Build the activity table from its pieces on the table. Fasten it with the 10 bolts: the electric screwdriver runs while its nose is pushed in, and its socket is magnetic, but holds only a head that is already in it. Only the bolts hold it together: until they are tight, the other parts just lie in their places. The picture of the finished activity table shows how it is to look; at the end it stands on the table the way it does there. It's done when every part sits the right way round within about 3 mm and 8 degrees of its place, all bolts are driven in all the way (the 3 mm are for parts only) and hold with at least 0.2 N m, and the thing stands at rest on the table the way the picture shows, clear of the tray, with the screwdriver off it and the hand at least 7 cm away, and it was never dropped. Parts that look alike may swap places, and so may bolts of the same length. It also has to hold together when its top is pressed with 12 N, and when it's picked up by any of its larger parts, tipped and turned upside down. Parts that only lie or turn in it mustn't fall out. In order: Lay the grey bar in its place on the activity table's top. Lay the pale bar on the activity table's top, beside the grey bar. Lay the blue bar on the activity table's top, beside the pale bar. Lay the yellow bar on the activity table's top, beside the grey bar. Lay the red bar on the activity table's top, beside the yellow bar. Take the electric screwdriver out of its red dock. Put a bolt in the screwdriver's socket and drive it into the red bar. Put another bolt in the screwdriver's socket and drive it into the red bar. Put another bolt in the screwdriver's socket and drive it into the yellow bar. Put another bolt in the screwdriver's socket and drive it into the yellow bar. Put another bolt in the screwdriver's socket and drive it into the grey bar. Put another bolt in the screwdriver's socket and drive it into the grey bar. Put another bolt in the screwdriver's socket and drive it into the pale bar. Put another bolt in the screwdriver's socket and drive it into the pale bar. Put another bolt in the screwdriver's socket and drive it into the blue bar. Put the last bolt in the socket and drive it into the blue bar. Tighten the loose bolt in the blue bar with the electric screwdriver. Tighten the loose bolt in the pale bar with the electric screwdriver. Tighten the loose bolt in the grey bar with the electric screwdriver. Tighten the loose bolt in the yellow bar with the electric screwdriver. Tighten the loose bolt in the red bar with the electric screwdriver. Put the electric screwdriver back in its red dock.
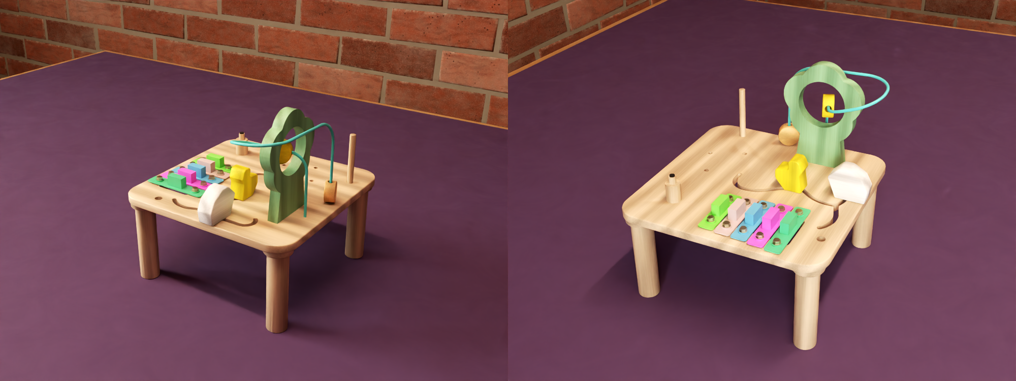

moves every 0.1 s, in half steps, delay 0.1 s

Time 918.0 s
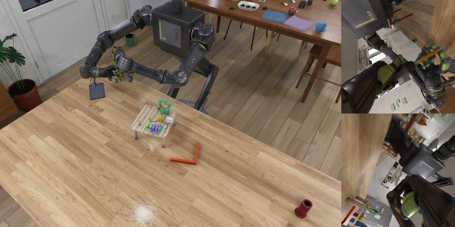C545 R423742560577511437564499577000t518540606i519553608m507544569r490541561l478540555e389723641 L410708566413530541456493411000t565404579i521470572m505472561r489473555l473466564e506720534

R503496501500498500500
R504496498500490500500
R504498498501490502500
hold
R504496503500498500500
